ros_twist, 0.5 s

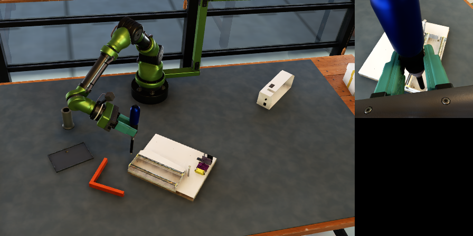R 416 -142 191, 30 84 -46, 95 -26 15, 30. Camera 1477 -307 1243, -70 21 -68, 23 97 7

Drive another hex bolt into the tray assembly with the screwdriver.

twist: {linear: {x: 0.007, y: 0.023, z: -0.056}, angular: {x: 0.18, y: 0.23, z: -0.15}}
gripper: {position: 0.020}
